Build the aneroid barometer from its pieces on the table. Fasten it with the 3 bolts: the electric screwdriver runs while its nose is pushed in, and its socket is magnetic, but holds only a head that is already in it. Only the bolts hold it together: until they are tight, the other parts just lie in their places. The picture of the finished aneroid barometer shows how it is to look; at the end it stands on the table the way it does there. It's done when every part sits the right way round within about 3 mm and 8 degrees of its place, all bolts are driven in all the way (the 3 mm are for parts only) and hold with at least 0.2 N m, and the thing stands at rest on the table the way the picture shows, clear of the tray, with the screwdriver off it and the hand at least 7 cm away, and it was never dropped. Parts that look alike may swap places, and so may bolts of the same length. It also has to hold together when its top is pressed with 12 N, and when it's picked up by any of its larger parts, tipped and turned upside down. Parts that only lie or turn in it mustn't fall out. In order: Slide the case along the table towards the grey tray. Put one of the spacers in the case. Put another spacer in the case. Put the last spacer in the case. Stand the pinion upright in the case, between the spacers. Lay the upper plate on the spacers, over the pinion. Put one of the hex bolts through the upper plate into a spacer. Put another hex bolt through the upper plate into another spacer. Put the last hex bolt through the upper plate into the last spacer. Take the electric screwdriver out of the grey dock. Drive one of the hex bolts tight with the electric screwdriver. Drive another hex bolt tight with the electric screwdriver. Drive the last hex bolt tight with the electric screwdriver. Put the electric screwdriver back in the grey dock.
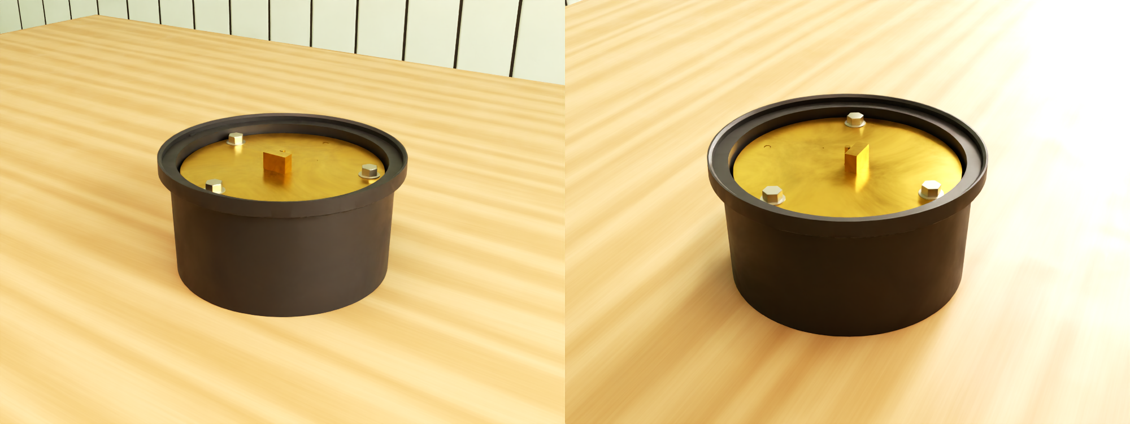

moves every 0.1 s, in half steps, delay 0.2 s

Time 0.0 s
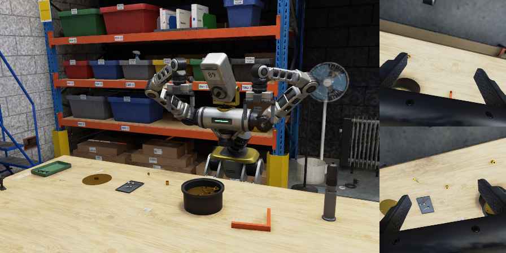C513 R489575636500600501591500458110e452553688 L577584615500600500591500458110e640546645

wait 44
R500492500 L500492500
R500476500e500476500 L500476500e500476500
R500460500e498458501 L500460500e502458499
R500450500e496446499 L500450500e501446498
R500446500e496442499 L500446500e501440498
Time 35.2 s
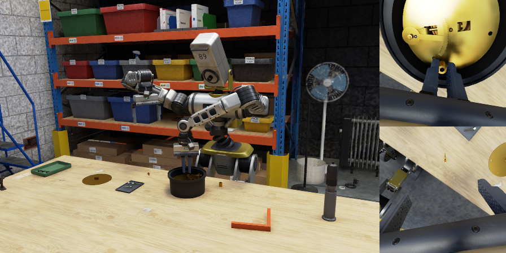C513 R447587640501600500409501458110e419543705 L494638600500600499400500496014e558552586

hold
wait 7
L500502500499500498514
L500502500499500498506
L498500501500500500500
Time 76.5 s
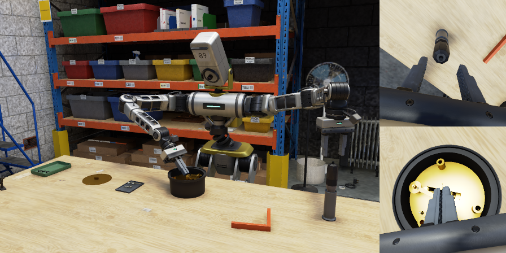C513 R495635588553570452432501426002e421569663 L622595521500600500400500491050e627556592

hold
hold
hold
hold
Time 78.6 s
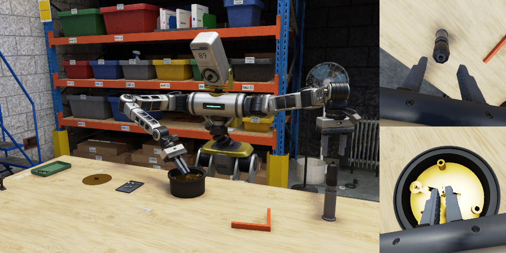C513 R495632587552572454433501426010e421567663 L622595521500600500400500491050e627556592

R515470485534500538517
R517472481543500548500
R521470479548500553522
R524472481549500555500
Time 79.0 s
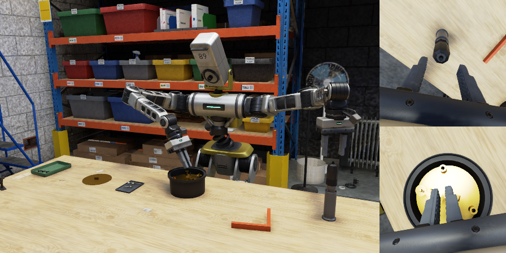C513 R498625584530592474433501426027e434554649 L622595521500600500400500491050e627557592

R524476481548502553500
R520478484542500546500
R515480487533500536500
R506486492519500524500 L500500500
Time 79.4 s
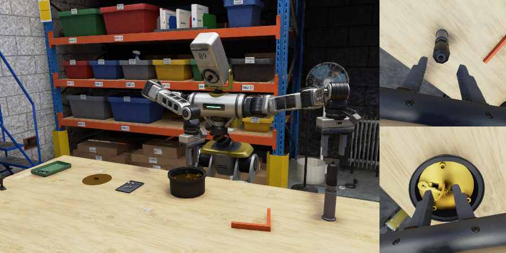C513 R503619580493599508433502426032e464550632 L622595521500600500400500491050e627557592

R503494497510500512500
hold
R500500500
hold
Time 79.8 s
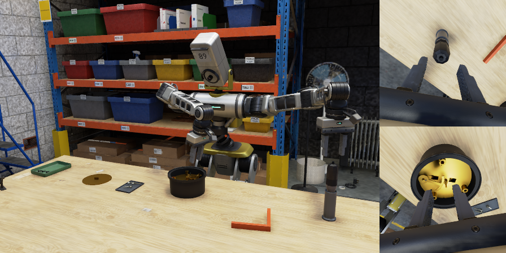C513 R504617579482597518433502426032e475552629 L622595521500600500400500491050e627557592

hold
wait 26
R494502502500502500500
R485506504500504500500
R465510510498508499500
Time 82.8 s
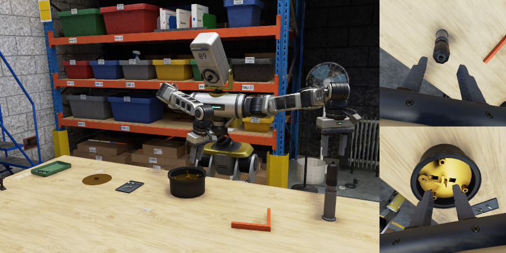C513 R504617580482597518432501427032e474552629 L622595521500600500400500491050e627557592

R447514517497512497500
R424516526497518497500e427484527
R412520533497520497500
R408520541497522497500
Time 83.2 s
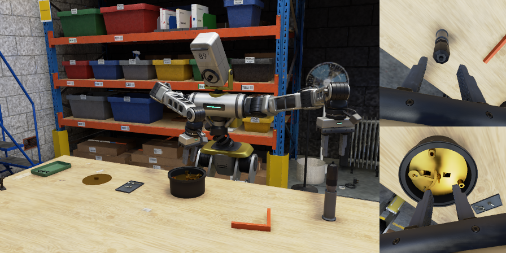C513 R492620583485597518426501433032e463550632 L622595521500600500400500491050e627557592

R408518543495522497500
R405518539495522497500
R403520538495522497500
R402522536495522497500e433502558
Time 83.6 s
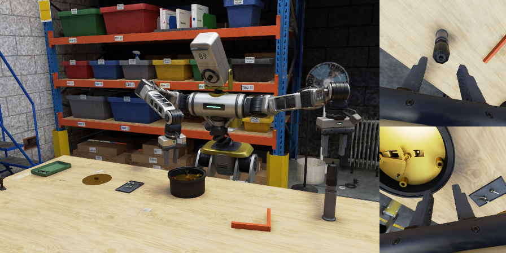C513 R475624591490598516417501445032e448548640 L622595521500600500400500491050e627557592

R402522536495522497500
R403522538495522497500
R403524538495522497500e439528565
R406522535495522497500
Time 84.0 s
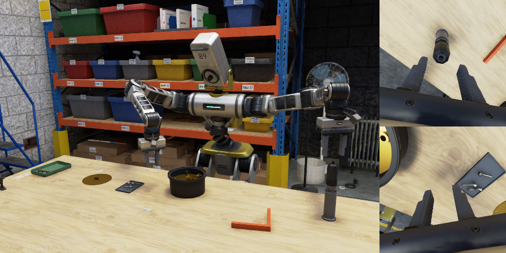C513 R451630600496599513408501461032e430550656 L622595521500600500400500491050e627557592

R406522535496522499500
R405518531494522500500e459534561
R403516532494522500500
R402520534496522499500
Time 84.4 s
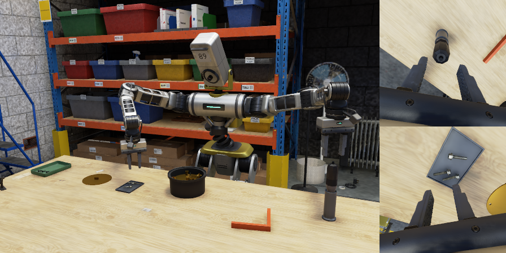C513 R430634607499600510403501477032e419557670 L622595521500600500400500491050e627557592

R404522535496522499500
R406518535494522500500
R406516535494522500500
R405516537494522502500e487530541
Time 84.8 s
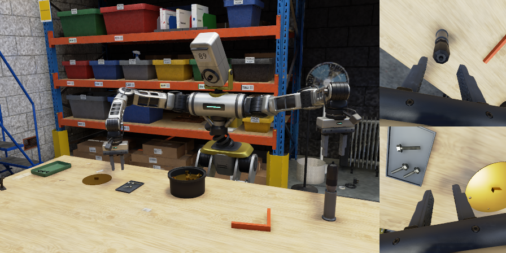C513 R409638615501600505400502494032e414562681 L622595521500600500400500491050e627557592

R407516539494520502500
R419516535494518502500
R438512524496514501500
R462510513498508501500
